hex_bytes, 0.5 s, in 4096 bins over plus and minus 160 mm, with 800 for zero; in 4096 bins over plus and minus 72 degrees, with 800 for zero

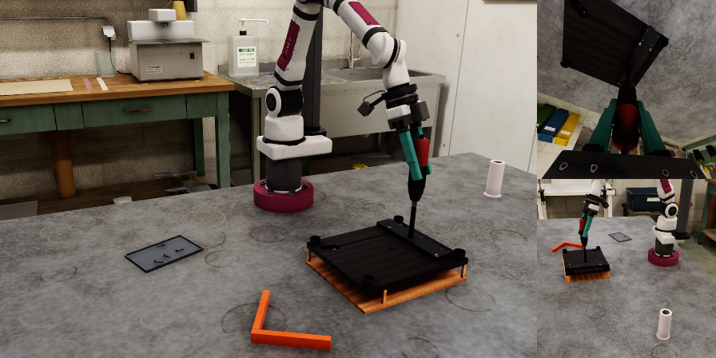R 305 320 930, 28 92 -25, 66 0 75, 34. Camera 537, 0 34 94, 100 0 0

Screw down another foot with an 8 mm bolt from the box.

7FF7EE800800800800FFF
